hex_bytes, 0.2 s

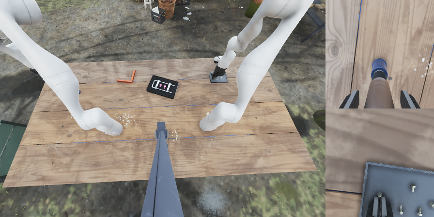R 443 772 589, 0 100 0, 99 0 17, 1. L -715 619 458, 1 100 0, 20 0 -98, 58. Camera 800, 0 93 36, 100 0 0

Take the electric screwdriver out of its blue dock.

800800800800800800FFF800800800800800800C41
